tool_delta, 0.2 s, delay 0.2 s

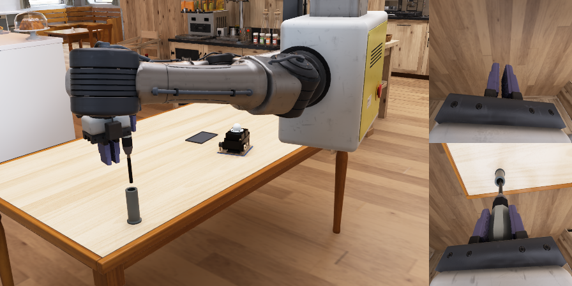R -281 418 1292, -1 100 1, 60 0 80, 30. L -252 380 965, 0 100 0, 79 0 61, 9. Base. Camera 733, -1 34 94, 100 3 0

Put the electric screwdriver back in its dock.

R499497534500500500470 L500500500500500500501 B500500500
